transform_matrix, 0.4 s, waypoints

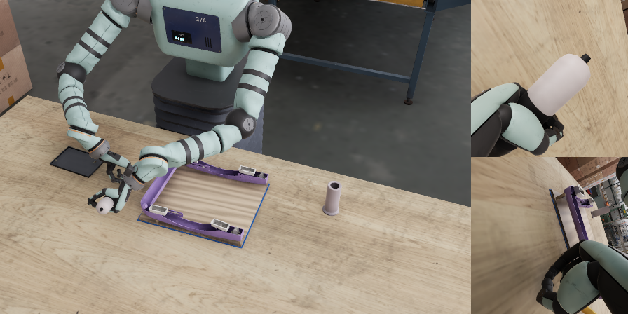R 479 -78 5, 28 11 -95, -39 92 -1, 0, tips 15 35 90, 16 45 91, 6 38 53. L 653 -52 94, 42 -91 -6, -38 -24 89, 0, tips 13 -32 102, 17 -37 103, 3 -36 101. Base. Camera 1477 688 1132, -71 -28 -64, -37 93 1
right matrix: -0.879 -0.386 0.281 0.479 -0.371 0.923 0.107 -0.078 -0.301 -0.011 -0.954 0.005; gripper: 0.000; thumb: 0.015 0.035 0.090; index: 0.016 0.045 0.091; middle: 0.006 0.038 0.053
left matrix: 0.825 -0.382 0.417 0.653 0.348 -0.238 -0.907 -0.052 0.446 0.893 -0.064 0.094; gripper: 0.000; thumb: 0.013 -0.032 0.102; index: 0.017 -0.037 0.103; middle: 0.003 -0.036 0.101
base: 0.000 0.000 0.000

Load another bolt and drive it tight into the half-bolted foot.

right matrix: -0.878 -0.385 0.285 0.479 -0.369 0.923 0.109 -0.077 -0.305 -0.010 -0.952 -0.001; thumb: 0.016 0.045 0.084; index: 0.019 0.034 0.084
left matrix: 0.845 -0.346 0.406 0.642 0.347 -0.221 -0.911 -0.069 0.405 0.912 -0.067 0.074; thumb: 0.019 -0.049 0.095; index: 0.015 -0.016 0.089; middle: 0.004 -0.035 0.101
